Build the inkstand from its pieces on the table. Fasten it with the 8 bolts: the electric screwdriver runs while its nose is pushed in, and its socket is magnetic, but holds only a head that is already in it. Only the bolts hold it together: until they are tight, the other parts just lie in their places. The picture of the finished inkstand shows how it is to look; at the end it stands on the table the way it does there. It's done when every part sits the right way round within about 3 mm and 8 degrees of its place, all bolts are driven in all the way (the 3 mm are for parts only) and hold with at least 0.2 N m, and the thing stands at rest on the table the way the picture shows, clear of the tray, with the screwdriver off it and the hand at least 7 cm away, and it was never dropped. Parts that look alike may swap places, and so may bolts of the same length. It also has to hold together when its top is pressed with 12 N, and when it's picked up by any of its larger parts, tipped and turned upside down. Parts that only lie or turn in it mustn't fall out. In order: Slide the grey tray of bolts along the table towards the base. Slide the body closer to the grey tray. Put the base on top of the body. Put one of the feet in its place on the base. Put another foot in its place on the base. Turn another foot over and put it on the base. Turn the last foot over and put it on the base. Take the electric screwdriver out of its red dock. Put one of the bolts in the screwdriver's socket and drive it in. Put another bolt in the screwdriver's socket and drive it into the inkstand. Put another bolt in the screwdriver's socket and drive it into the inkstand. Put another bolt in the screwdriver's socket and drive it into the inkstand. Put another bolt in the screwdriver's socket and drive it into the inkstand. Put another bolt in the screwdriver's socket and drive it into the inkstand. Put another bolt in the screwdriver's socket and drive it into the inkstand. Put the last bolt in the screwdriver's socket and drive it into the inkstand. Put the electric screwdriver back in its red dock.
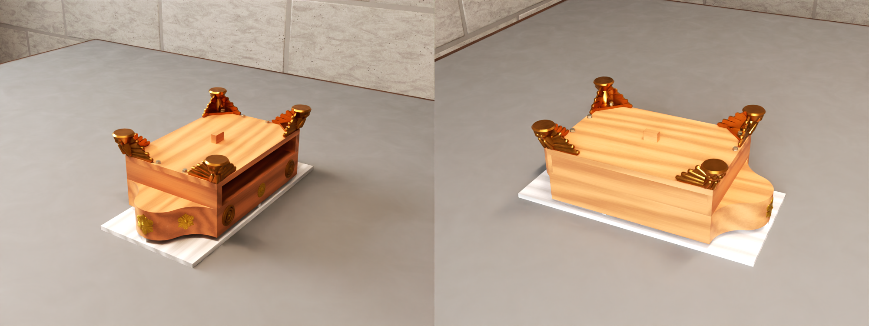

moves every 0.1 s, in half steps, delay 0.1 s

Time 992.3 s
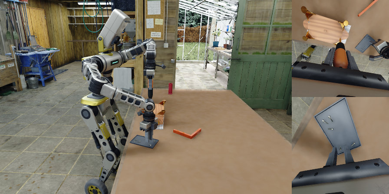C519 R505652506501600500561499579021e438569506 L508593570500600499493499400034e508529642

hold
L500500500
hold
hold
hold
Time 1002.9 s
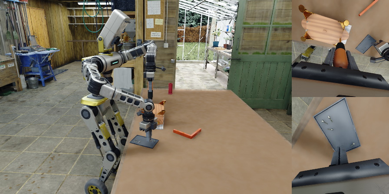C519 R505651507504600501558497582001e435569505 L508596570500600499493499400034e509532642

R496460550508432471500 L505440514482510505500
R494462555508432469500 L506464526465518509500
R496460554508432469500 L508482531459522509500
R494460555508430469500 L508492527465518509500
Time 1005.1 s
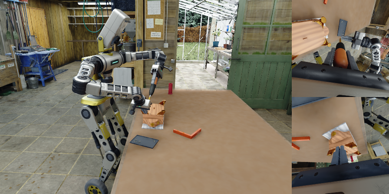C519 R500626548525577559408500540001e418567500 L513590578473575439465434434034e523551683

hold
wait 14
R498500504
R497500512
R497496512
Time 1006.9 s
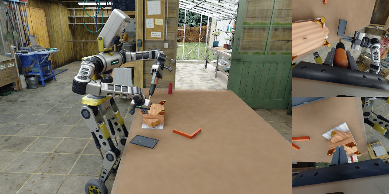C519 R500626549525577559408500540001e418567500 L513590578473574439465433434034e523551684

R501492510
R502492506
hold
hold
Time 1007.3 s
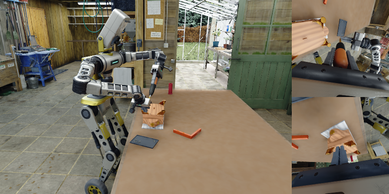C519 R500624550525577559408500540001e418567500 L513590578473574439465433434034e523551684

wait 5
R500498502
R500494504
R500492506
R502494506
R503492508
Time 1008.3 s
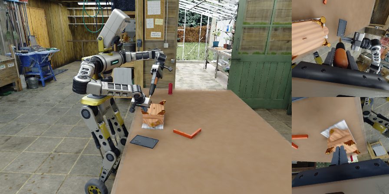C519 R500624551525577558408500540001e418567500 L513590578473574439465433435034e523551684

R505490508
R505488510
R505488510
R505488512
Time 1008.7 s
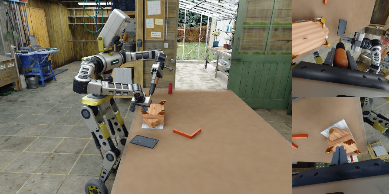C519 R501623551525578558409499540001e419567500 L513589578473574439465433434034e523551684

R505490512
R505490510
hold
R503492508
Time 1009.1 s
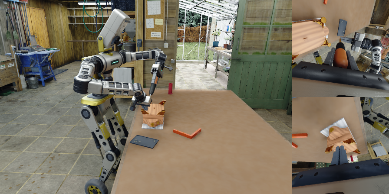C519 R501622552525578558409499540001e419567500 L513589578473575439465433434034e523551684

hold
R502496506
R500498502
R498502500
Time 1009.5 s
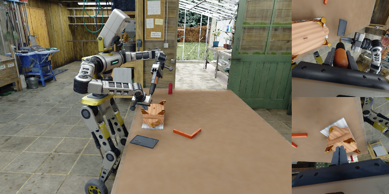C519 R501622552525578558409499541001e419567500 L513589578473575439465433434034e523551684

R498504498
R500502498
hold
R498500500
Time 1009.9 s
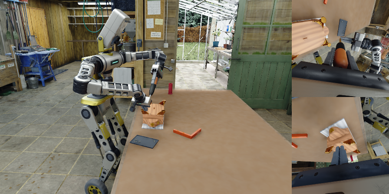C519 R501623552525577558408500540001e419567500 L513590578473575439465433434034e523551684

hold
hold
hold
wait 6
R500502502500500500514
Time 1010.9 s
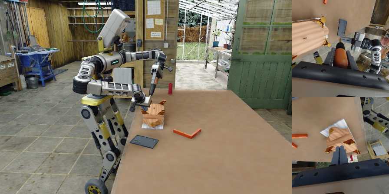C519 R501623551525577559408500540001e418567500 L513590578473574439465433434034e523551683

hold
hold
hold
hold
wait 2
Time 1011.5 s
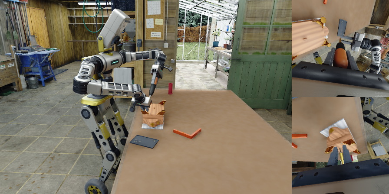C519 R501623552525577559408500540015e418567500 L513590578473574439465433434034e523551683

hold
hold
hold
hold
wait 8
